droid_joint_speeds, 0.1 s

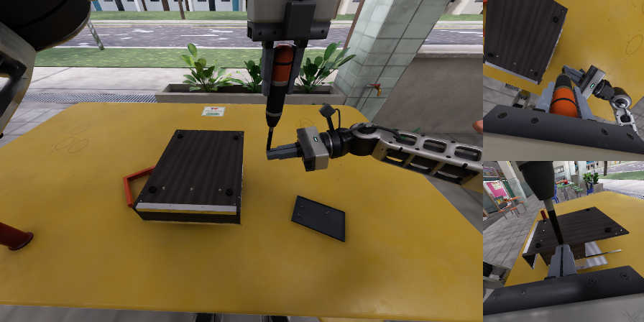R joints 69 60 -84 106 -28 40 -85, 429 -77 192, 5 96 -27, 100 -5 0, 2. L joints 118 -3 -88 62 -65 104 -102, 430 -67 360, 0 0 -100, 17 -99 0, 34. Torso joints 360. Base. Head 0 45. Camera 121 0 475, 71 0 -71, 0 -100 0

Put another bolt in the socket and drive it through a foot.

[0.01, -0.06, -0.01, -0.01, -0.03, -0.04, 0.03, 1.00, 0.00, 0.00, 0.00, 0.00, 0.00, 0.00, 0.00, 0.78, 0.000, 0.000, 0.000, 0.00, 0.00, 0.00]
